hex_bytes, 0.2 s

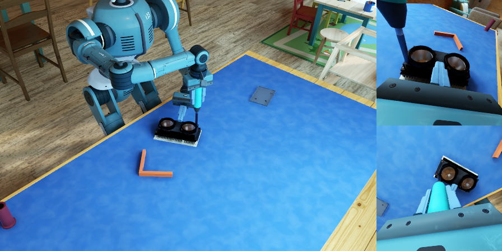R 51 865 1174, 1 100 -1, -90 0 -43, 34. L -20 990 1202, -22 39 -89, -97 0 24, 0. Base. Camera 1056, 1 65 76, 100 -2 0

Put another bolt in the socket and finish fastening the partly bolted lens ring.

7FA7FE755800800800FFF800800800800800800FFF800800800
